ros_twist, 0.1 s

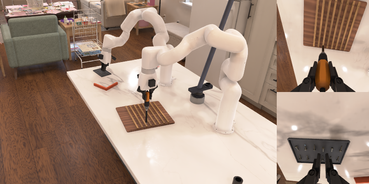R 433 -706 806, 22 2 -98, -20 98 -2, 11. L 476 113 979, 0 0 -100, -100 0 0, 27. Camera 1141 1253 1740, -41 -77 -49, -89 46 2

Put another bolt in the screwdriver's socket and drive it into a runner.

right_twist: {linear: {x: 0.000, y: -0.001, z: -0.037}, angular: {x: 0.02, y: -0.03, z: -0.02}}
right_gripper: {position: 0.011}
left_twist: {linear: {x: 0.001, y: 0.001, z: -0.019}, angular: {x: 0.00, y: 0.00, z: 0.00}}
left_gripper: {position: 0.001}
